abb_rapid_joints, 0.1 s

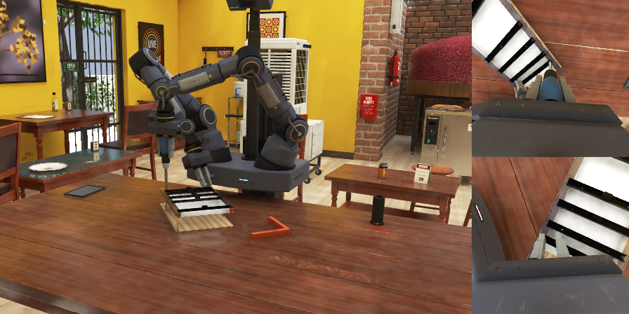R joints 13 38 29 142 57 -12 56, 295 -42 90, 14 48 -87, 96 -27 0, 20. L joints -36 54 21 78 -31 71 -113, 396 -152 210, -1 0 -100, 2 -100 0, 34. Torso joints 506. Base. Camera 1743 776 535, -88 -42 -20, -44 90 2
T_ROB_R: MoveAbsJ [13.0,37.9,28.6,142.4,56.9,-11.7,55.7], vmax, fine, tool0;
T_ROB_R: g_MoveTo 19.6;
T_ROB_L: MoveAbsJ [-35.9,53.9,21.0,77.6,-30.7,70.6,-112.7], vmax, fine, tool0;
T_ROB_L: g_MoveTo 34.0;
Set_torso [505.8];
Set_base [0.0,0.0,0.0];

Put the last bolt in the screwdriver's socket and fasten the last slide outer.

T_ROB_R: MoveAbsJ [12.9,37.8,28.4,142.4,57.0,-11.6,55.6], vmax, fine, tool0;
T_ROB_L: MoveAbsJ [-35.8,54.3,20.9,77.5,-30.9,70.4,-112.7], vmax, fine, tool0;
T_ROB_L: g_MoveTo 23.9;
Set_base [0.0,-0.1,0.0];
